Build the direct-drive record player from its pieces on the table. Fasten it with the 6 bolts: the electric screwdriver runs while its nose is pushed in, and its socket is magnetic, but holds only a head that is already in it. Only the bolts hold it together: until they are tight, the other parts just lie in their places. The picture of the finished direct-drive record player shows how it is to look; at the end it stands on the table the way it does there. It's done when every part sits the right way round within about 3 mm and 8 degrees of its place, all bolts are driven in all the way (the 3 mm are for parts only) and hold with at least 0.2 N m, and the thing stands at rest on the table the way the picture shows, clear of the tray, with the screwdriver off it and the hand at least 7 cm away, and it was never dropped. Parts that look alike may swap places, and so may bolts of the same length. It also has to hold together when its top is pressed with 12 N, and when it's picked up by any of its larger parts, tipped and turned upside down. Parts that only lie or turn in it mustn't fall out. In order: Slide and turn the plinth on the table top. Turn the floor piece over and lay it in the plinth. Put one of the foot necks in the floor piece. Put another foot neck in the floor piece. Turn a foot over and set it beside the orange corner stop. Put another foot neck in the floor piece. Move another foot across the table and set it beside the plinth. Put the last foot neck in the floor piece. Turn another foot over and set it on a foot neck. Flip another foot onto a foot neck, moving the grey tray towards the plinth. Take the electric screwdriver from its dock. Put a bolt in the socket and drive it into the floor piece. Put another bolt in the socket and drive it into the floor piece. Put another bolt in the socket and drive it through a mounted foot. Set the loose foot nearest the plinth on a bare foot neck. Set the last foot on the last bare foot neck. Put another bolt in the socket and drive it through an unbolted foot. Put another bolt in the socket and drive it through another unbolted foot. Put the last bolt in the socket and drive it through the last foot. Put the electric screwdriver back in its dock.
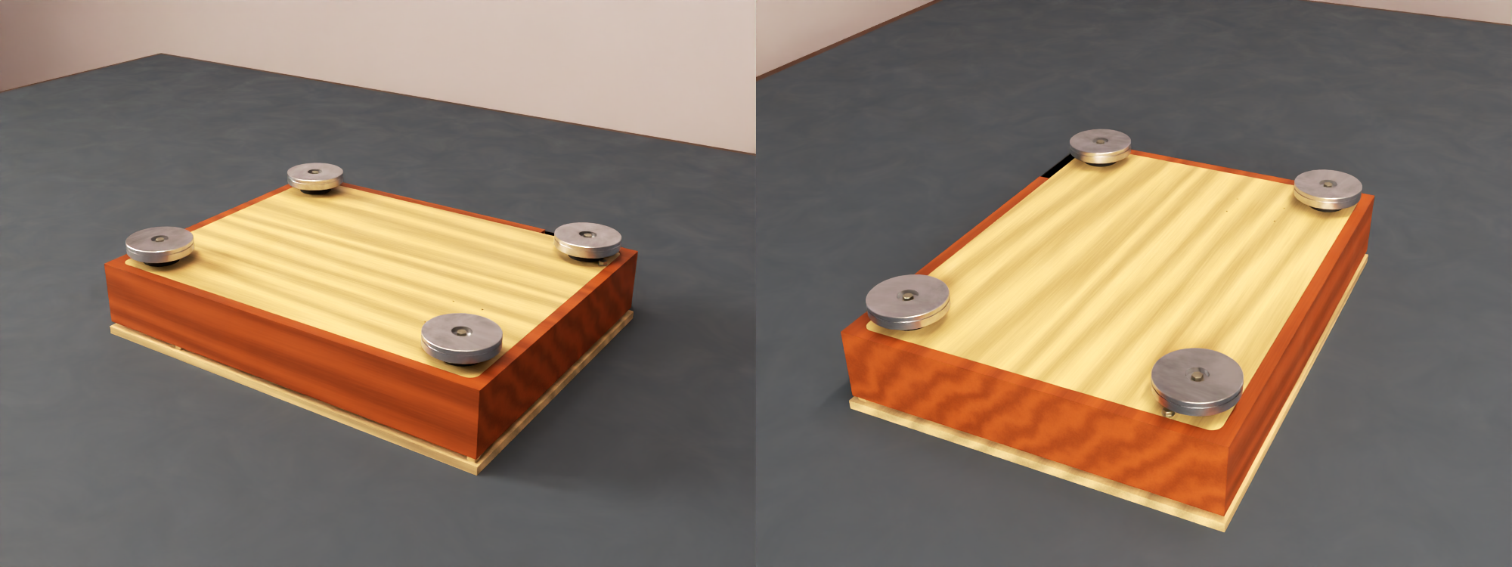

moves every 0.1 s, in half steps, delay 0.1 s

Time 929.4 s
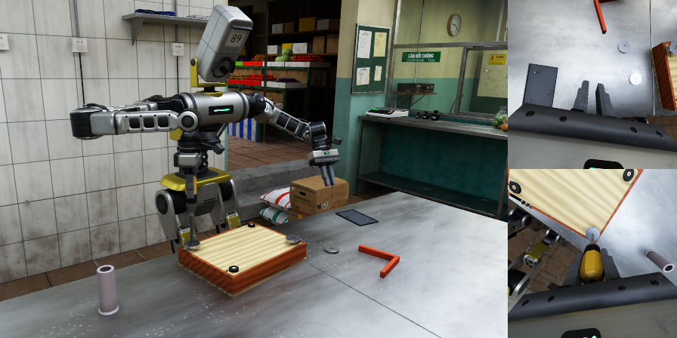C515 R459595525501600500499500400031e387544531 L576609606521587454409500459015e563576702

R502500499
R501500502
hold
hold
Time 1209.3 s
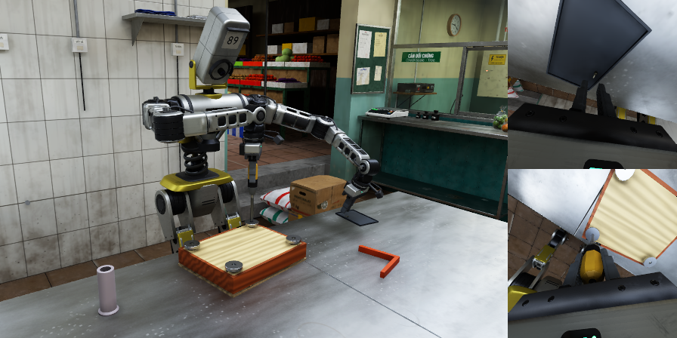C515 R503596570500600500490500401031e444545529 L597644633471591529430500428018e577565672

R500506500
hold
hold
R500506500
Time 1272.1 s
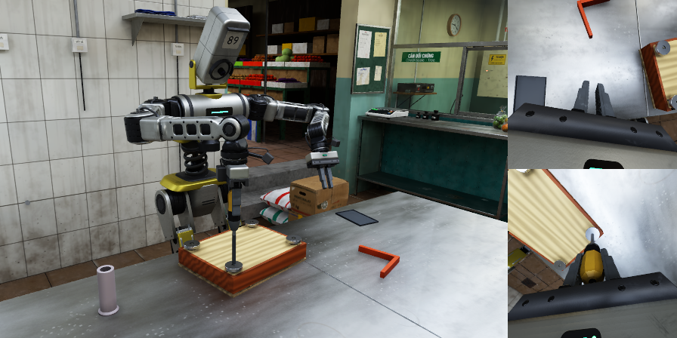C515 R491595493501600500525499403031e426546525 L572609596517587453406500467014e575554693

R499496498
R501498497
R503498501
R502498503
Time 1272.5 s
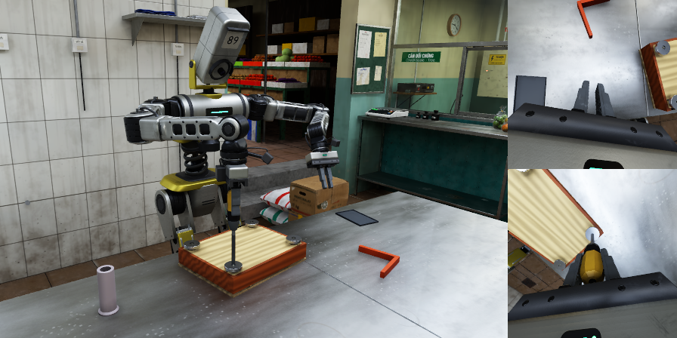C515 R491595493501600500525500403031e426545525 L572609596517587453406500467014e575554693

hold
R497498502
R497498499
hold
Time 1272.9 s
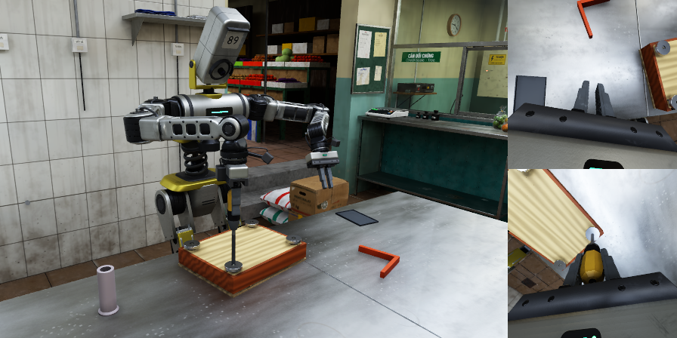C515 R491595493501600500525499403031e425545525 L572609596517587453406500467014e575554693

R502498499
R503500501
hold
R499500503
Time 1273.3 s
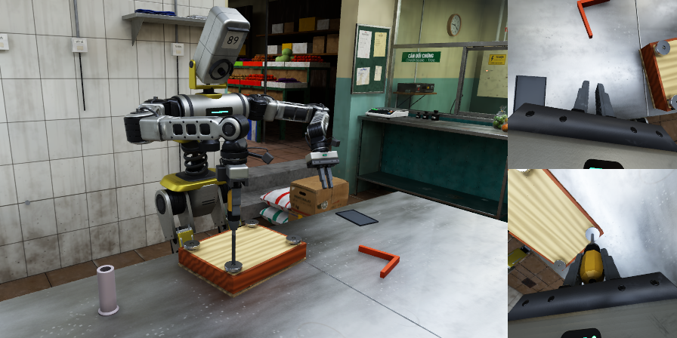C515 R491595493500600500525500403031e426545525 L572609596517587453406500467014e575554693

R498500501
hold
R499502498
hold
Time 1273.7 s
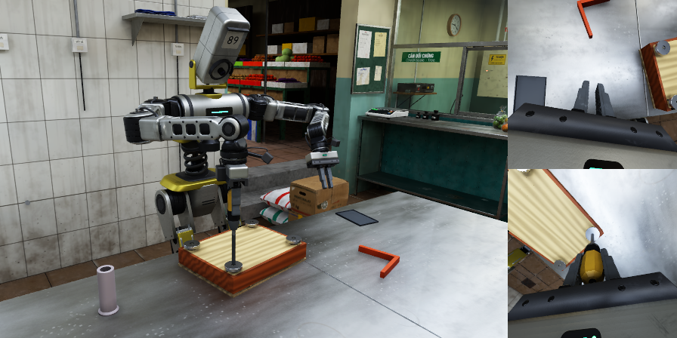C515 R491595493501600500525500403031e425546525 L572609596517587453406500467014e575554693

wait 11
R500504500
R500506500
hold
R500508500
hold
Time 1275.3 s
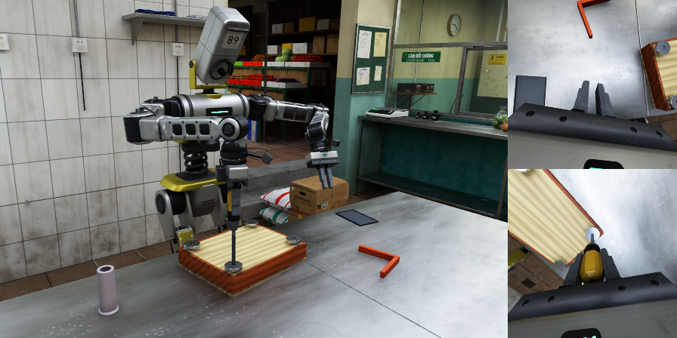C515 R491595493501600500525499403031e425546525 L572609596517587453406500467014e575554693

R502508499
hold
hold
hold
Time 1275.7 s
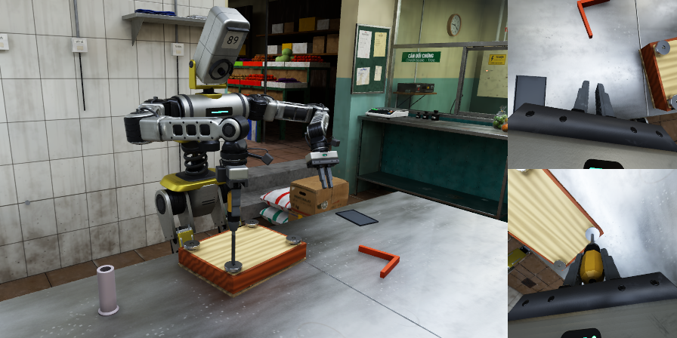C515 R491595493500600500525500403031e426546525 L572609597517587453406500467014e575554693

R502508499
hold
hold
hold
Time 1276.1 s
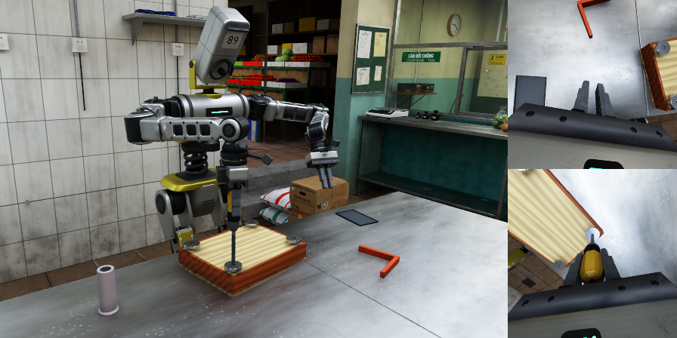C515 R491595493500600500525500403031e426546525 L571609597517587453406500467014e575554693

hold
hold
hold
hold
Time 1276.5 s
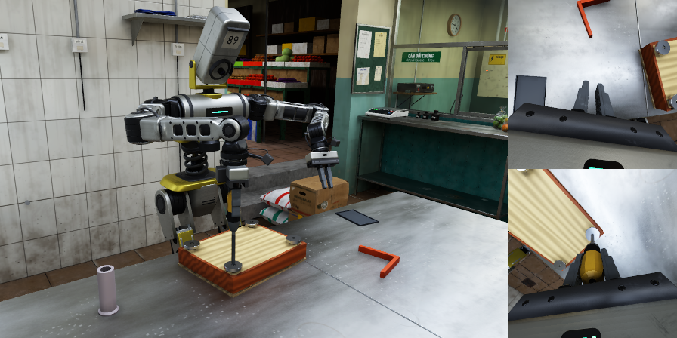C515 R491595493500600500525500403031e426546525 L571609597517587453406500467014e575554693

R502508499
hold
hold
R500508500
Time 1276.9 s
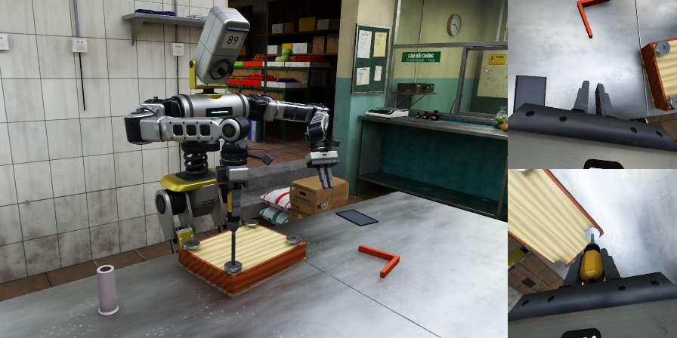C515 R491595493500600500525500403031e426546525 L571609597517587453406500467014e575554693

R500504500
R502500499
hold
hold
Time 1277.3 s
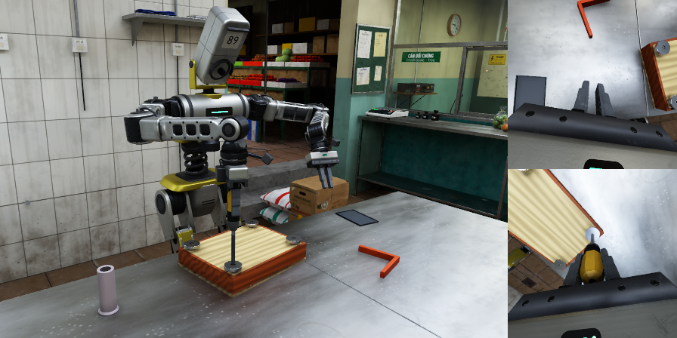C515 R491595493500600500525500403031e426546525 L572609597517587453406500467014e575554693

hold
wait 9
R502508499
R502512499
R502512499
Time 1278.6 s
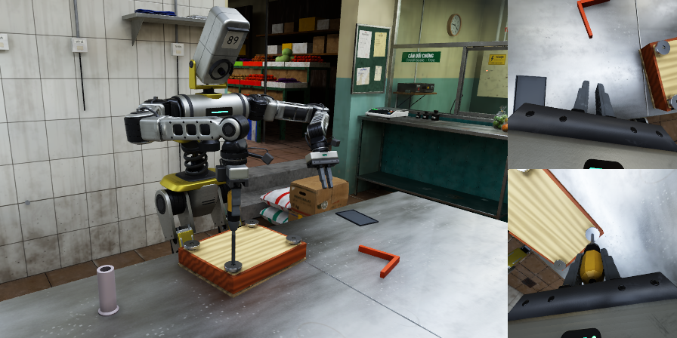C515 R491595493500600500525500403031e426546525 L572609597517587453406500467014e575554693

R500510500
R500510500
hold
R502510499
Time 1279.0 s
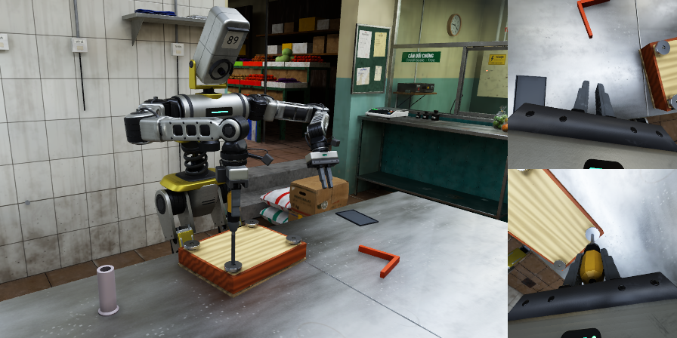C515 R491596493500600500525500403031e426546525 L571609597517587453406500467014e575554693

hold
hold
hold
R502510499
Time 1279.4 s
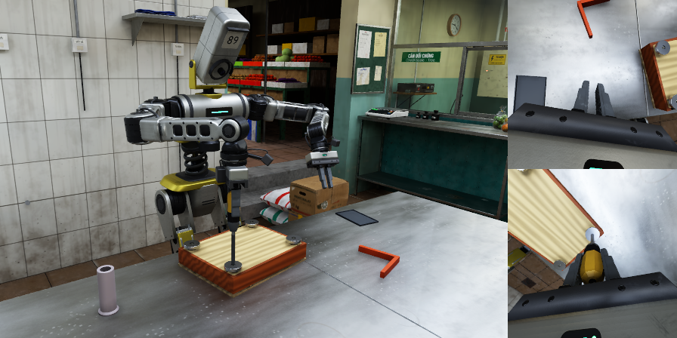C515 R491596493500600500525500403031e426546525 L571609597517587453406500467014e575554693

hold
hold
hold
hold
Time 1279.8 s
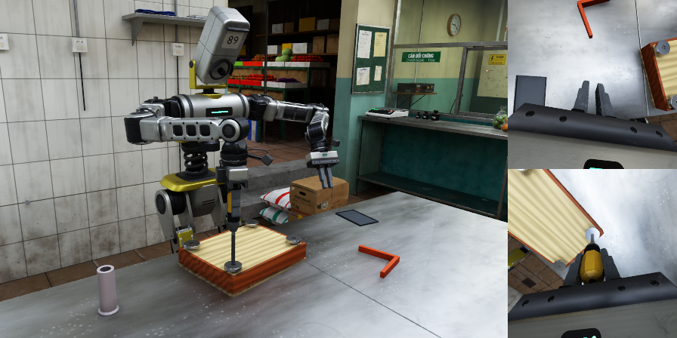C515 R491596493500600500525500403031e426546525 L571609597517587453406500467014e575554693

hold
hold
hold
R502512499
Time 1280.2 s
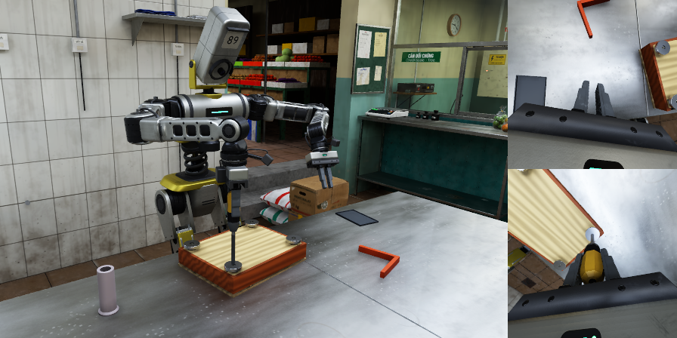C515 R491596493500600500525500403031e426546525 L571609597517587453406500467014e575554693

hold
hold
hold
hold
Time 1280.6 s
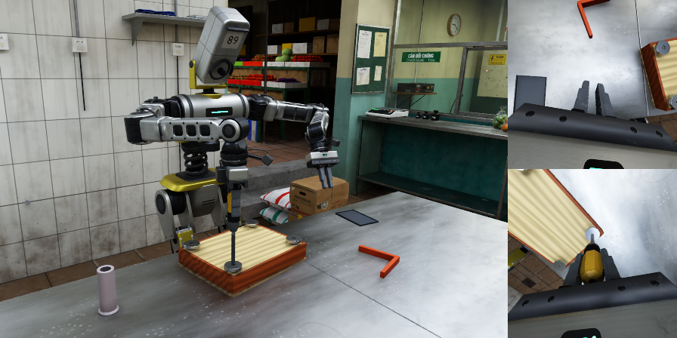C515 R491596493500600500525500403031e426546525 L571609597517587453406500467014e575554693

R502512499
hold
hold
R502514499
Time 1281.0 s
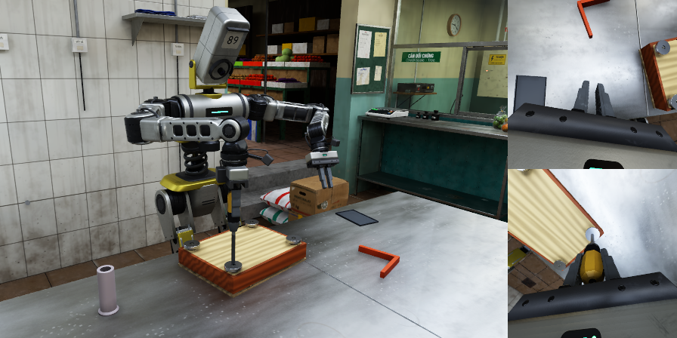C515 R491596493500600500525500403031e426546525 L571609597517587453406500467014e575554693

hold
hold
hold
hold
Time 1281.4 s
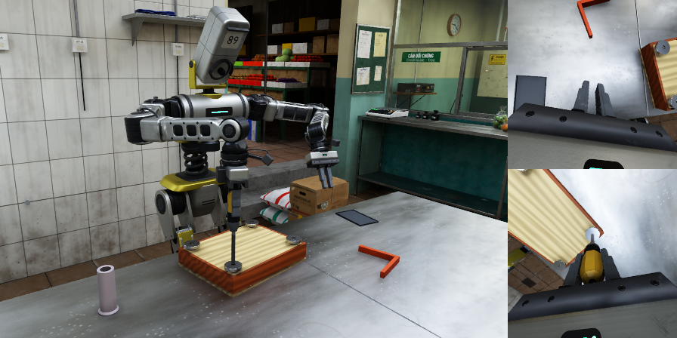C515 R491596493500600500525500403031e426546525 L571609597517587453406500467014e575554693

R499514498
hold
hold
R500516500
